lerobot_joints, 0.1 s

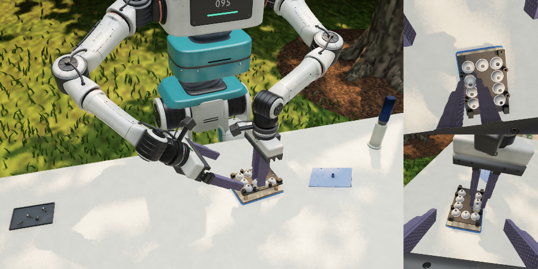R joints 66 50 -86 82 -49 58 -86, 481 -120 124, -7 79 -61, 100 9 -1, 128. L joints 74 4 -92 68 -103 81 -23, 490 -17 63, 0 0 -100, -100 -3 0, 21. Torso joints 393. Base. Camera 1190 -456 831, -75 28 -60, 35 94 0
{"right_j1.pos": 65.9, "right_j2.pos": 49.7, "right_j3.pos": -85.7, "right_j4.pos": 81.7, "right_j5.pos": -48.8, "right_j6.pos": 58.0, "right_j7.pos": -85.5, "right_grip.pos": 100, "left_j1.pos": 74.3, "left_j2.pos": 4.0, "left_j3.pos": -92.2, "left_j4.pos": 68.0, "left_j5.pos": -103.5, "left_j6.pos": 81.5, "left_j7.pos": -22.9, "left_grip.pos": 16, "t1.pos": 392.6, "forward.pos": 0.0, "left.pos": 0.0, "turn_left.pos": 0.0}

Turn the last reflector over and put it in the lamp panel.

{"right_j1.pos": 65.9, "right_j2.pos": 49.7, "right_j3.pos": -85.7, "right_j4.pos": 81.7, "right_j5.pos": -48.8, "right_j6.pos": 58.0, "right_j7.pos": -85.5, "right_grip.pos": 100, "left_j1.pos": 73.8, "left_j2.pos": 3.8, "left_j3.pos": -92.5, "left_j4.pos": 67.3, "left_j5.pos": -103.8, "left_j6.pos": 80.9, "left_j7.pos": -23.2, "left_grip.pos": 14, "t1.pos": 392.6, "forward.pos": 0.0, "left.pos": 0.0, "turn_left.pos": 0.0}
